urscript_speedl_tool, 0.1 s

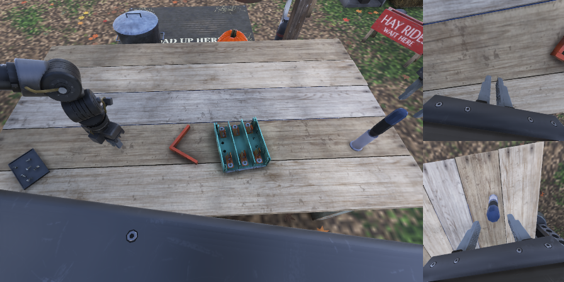R 596 440 378, 0 100 0, 13 0 -99, 60. L -344 607 338, 0 100 0, 94 0 -33, 13. Base. Head 7 60. Camera 700, 0 87 50, 100 0 0

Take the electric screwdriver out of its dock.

speedl(in_tool([0.000, 0.000, 0.000, 0.00, 0.00, 0.00]), a=5) # right
rq_move(116) # right
speedl(in_tool([-0.125, -0.199, 0.013, -0.01, 0.00, 0.29]), a=5) # left
rq_move(226) # left
set_base([0.000, 0.000, 0.00])
set_head([0.00, 0.00])
